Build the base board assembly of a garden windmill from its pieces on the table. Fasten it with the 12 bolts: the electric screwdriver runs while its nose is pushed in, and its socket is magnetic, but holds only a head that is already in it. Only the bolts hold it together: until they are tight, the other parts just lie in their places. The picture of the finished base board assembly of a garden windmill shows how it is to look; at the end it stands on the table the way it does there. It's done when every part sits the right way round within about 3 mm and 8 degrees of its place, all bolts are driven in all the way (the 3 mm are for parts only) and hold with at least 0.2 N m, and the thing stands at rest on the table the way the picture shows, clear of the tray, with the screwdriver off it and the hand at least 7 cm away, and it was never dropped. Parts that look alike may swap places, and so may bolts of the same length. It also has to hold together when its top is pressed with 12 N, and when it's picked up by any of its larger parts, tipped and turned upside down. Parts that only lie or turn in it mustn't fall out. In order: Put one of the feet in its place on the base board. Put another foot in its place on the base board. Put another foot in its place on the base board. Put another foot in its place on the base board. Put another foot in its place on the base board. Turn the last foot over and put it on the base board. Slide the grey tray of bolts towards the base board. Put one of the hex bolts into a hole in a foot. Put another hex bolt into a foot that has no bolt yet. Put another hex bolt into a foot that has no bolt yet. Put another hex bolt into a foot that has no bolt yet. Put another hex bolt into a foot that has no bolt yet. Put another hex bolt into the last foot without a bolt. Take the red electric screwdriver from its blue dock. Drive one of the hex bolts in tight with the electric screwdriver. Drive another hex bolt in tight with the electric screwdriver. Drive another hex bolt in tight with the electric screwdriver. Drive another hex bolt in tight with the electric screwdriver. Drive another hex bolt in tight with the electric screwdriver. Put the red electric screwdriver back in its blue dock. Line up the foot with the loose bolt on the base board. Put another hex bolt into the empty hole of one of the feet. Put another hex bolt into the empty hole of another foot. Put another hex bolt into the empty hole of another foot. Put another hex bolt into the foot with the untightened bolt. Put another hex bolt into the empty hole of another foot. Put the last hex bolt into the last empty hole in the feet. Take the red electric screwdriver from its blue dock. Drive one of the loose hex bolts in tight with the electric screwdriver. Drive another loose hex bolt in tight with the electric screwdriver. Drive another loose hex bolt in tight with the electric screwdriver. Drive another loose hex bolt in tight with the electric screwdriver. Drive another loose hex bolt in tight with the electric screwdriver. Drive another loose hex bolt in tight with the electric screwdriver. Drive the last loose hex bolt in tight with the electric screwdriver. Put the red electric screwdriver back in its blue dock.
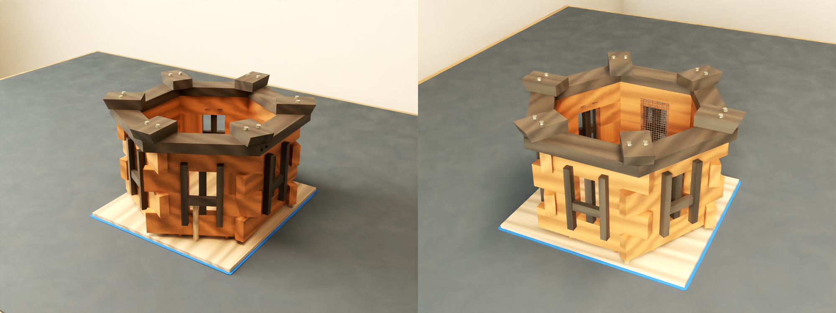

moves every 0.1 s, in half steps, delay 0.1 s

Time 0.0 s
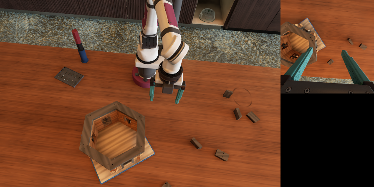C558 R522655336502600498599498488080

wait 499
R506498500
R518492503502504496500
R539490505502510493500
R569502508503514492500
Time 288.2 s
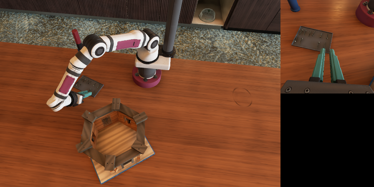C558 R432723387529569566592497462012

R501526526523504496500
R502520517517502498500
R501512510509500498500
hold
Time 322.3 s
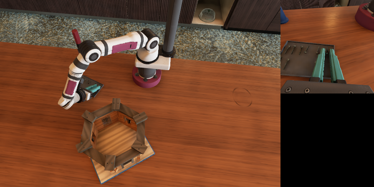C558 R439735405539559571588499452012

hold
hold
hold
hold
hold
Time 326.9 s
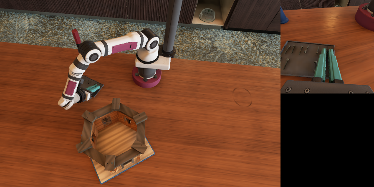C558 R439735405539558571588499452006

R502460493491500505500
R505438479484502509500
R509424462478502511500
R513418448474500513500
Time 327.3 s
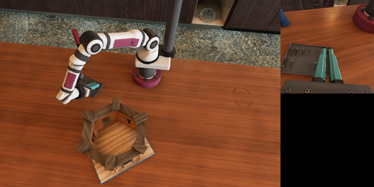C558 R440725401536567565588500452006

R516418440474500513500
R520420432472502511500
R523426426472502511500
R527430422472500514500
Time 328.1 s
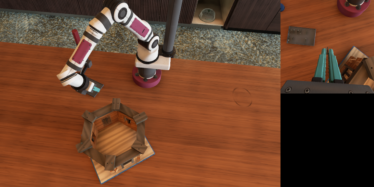C558 R449695371518592534588500453006

R548454409471500512500
R551460410471500512500
R552464408471500512500
R555468408470500511500
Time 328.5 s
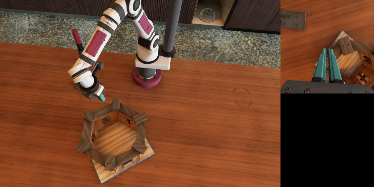C558 R459685352508599515588500453006

R558474409470500511500
R564480409471500512500
R566484409469500514500
R569488412468500512500
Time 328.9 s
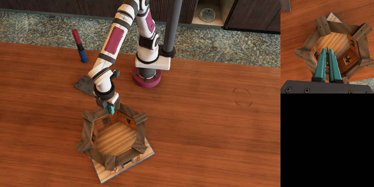C558 R473679331497600493588500453006

R572492412468500512500
R573496414469498514500
R576500417469498514500
R573504422468498512500
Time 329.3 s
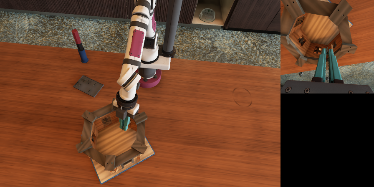C558 R485678316488596475589499454006

R566510433470500511500
R551518449474500510500
R535524467481498509500
R519522483488498505500
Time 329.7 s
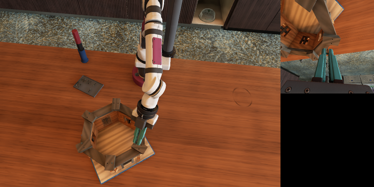C558 R497680304479588458589499453006

R509518495
R503514500
R500510500
hold
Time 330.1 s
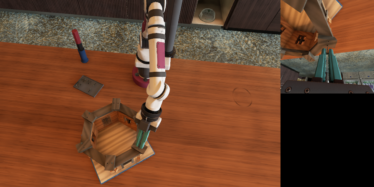C558 R499683302478587455589498454006

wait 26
R499502499
R499504499
hold
R500502500
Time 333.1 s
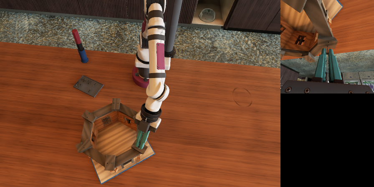C558 R499684302478587455589498454006

R500502500
R500504500
hold
R501504501
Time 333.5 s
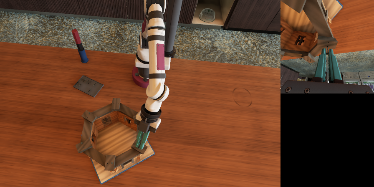C558 R499685302478587455589498454006

hold
R500504500
hold
hold
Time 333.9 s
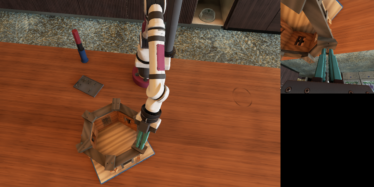C558 R499685302478587455589498454006

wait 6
R500502500
R499506501
R499508501
R500510500
R500510500
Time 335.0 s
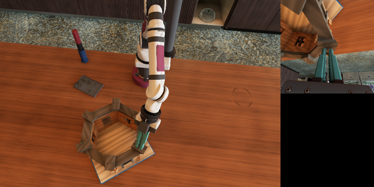C558 R499686302478587455589498454006

R500506500
R500504500499500501514
R500502500499500501506
hold
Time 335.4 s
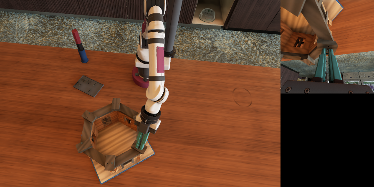C558 R499688302478586455589498454006

hold
hold
hold
hold
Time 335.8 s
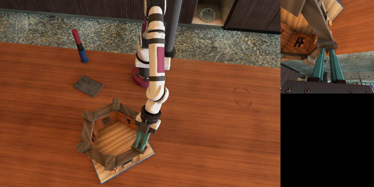C558 R499688302478586454589499454012

hold
hold
hold
hold
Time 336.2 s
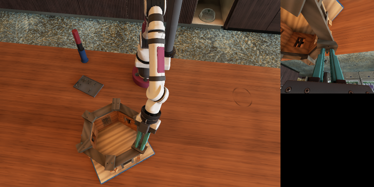C558 R499688302478586454589498454012

hold
hold
hold
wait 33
R500496500501500499500
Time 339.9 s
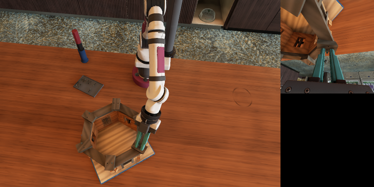C558 R499688302478586454589498454012

R500480500
R493468507504500496500
R471468528516502491500
R450474549525502486500
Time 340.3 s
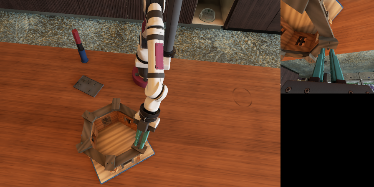C558 R497684304480588457589498454012

R435486566528502483500
R428496575529502482500
R424504581531502483500
R426508582529502485500
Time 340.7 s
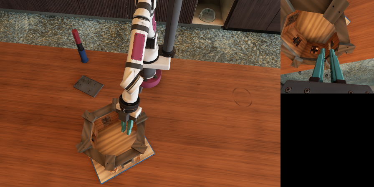C558 R482682319493597477588495452012

R426512582529504485500
R426514585532504485500
R427518586532502485500
R430522586531502486500
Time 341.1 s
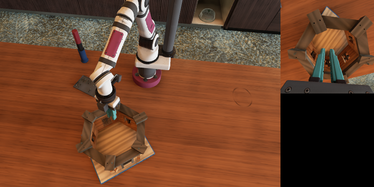C558 R467685336505600497586495450012

R434526588531502486500
R435528590531502486500
R437532588532502485500
R438536587532502485500
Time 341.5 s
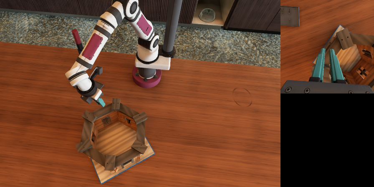C558 R454691354516597517585495448012

R439540588532502485500
R444544587531502486500
R448548586531502486500
R450552585529502485500
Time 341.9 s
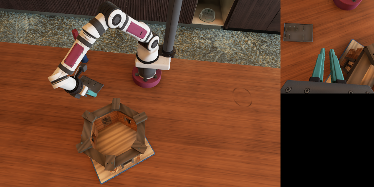C558 R442700372528589535583495445012

R452558585529502485500
R457562584531502486500
R461566583532500485500
R467568577529500485500
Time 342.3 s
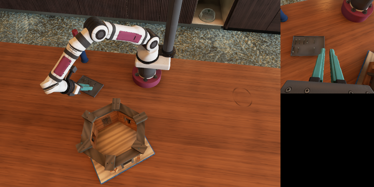C558 R434711388538578550582496443012

R475566568528500486500
R482560558525500489500
R494550545522500491500
R500536530516500494500
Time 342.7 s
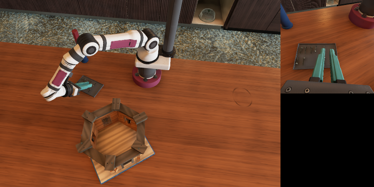C558 R430724401547563562581498441012

R500520516
hold
hold
hold
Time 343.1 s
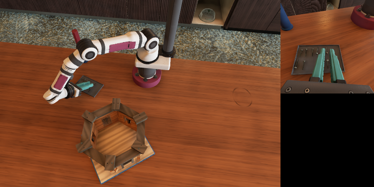C558 R430728404548559565581499441012

hold
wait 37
R504504504500498500500
R509510510
R510514515500496500500
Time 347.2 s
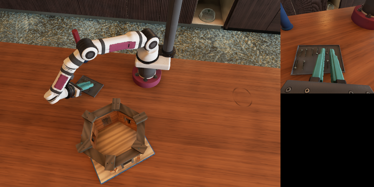C558 R431729405547559566581499442012

R508518515
R506518510500498500500
R504516507
R503514503
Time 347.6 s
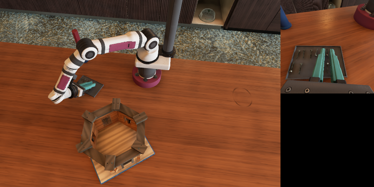C558 R433732408546559567582499443012

R500514500
R500512500
R500508500
R500504500
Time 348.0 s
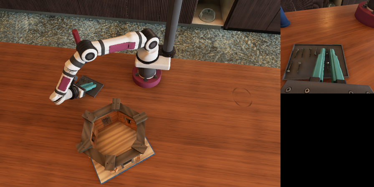C558 R433735408546559567582499443012

hold
hold
R500502500500500500488
hold
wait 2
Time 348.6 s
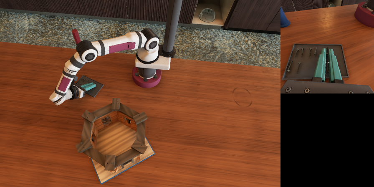C558 R433735407546558567582500443006

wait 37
R500496500499500501500
R500480500496500504500
R503458492491502508500
R511438479486506515500
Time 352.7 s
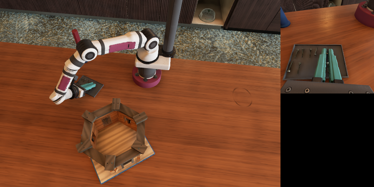C558 R433733407545560566582500443006

R519424467480508520500
R525418456477508523500
R531416448476510521500
R537420443476510521500
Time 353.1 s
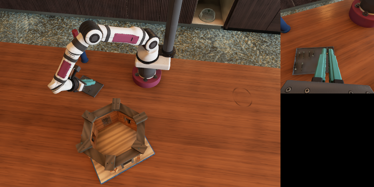C558 R437716400537576553579504439006

R540426440476510521500
R543430437475510523500
R548432436475510523500
R551436434476510521500
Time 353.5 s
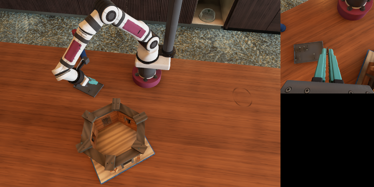C558 R443702388527588539575506434006

R557442431476510521500
R561448430475508523500
R565454432475508523500
R568458429475510523500
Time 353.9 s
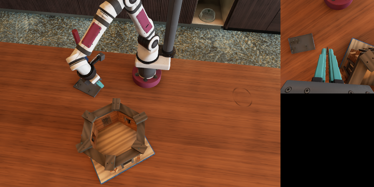C558 R454690374512597522570508429006

R571464429473510521500
R573468432473508521500
R576474435473508521500
R579480435475508523500
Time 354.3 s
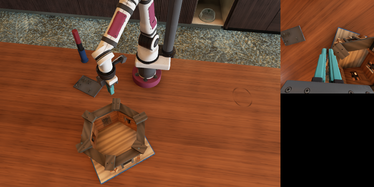C558 R468681360495600504564507423006

R580486437473508524500
R584492438472508522500
R584500444473508521500
R577508451475508520500
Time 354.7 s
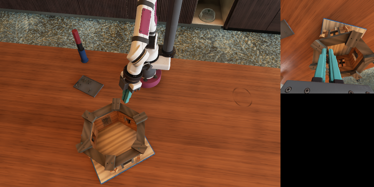C558 R486677346473595485557503418006

R563516463476506518500
R544520474481504514500
R526520485487502509500
R512520492491500505500
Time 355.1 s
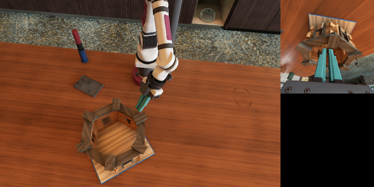C558 R498680339460588473553499415006

R504518496497500503500
R501512499
R500506500
hold
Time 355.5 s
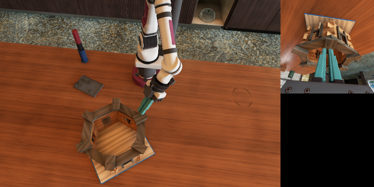C558 R499683339458586471553498415006

hold
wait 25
R500502500
hold
R500504500
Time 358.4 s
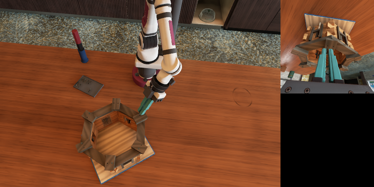C558 R498684339458586471553498415006

hold
R501504499
hold
R500502500
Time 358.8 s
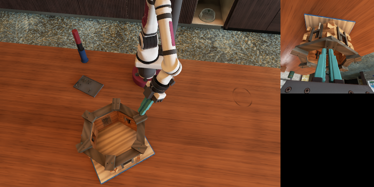C558 R499684339458586472553498415006

R500502500
R500504500
R500504500
R500504500
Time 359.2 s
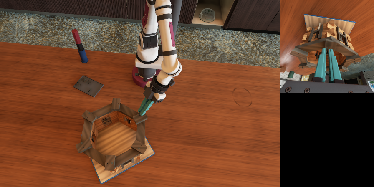C558 R499685339458586471553498415006

hold
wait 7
R500502500
R500506500
R500508500
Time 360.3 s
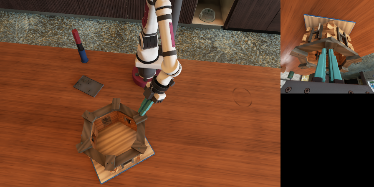C558 R499686339458586471553498415006

R500508500
R500508500
R500508500
R500506500500500500514
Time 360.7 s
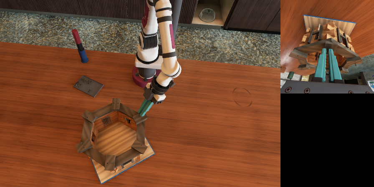C558 R499687339458586471553498415006

R500502500500500500506
hold
hold
hold
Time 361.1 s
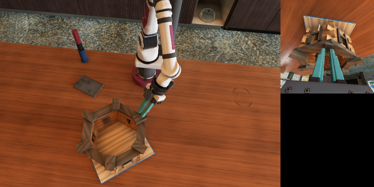C558 R499688339458586471553498415012

hold
hold
hold
hold
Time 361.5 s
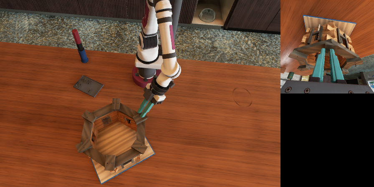C558 R499688339458586471553498415012

hold
hold
hold
hold
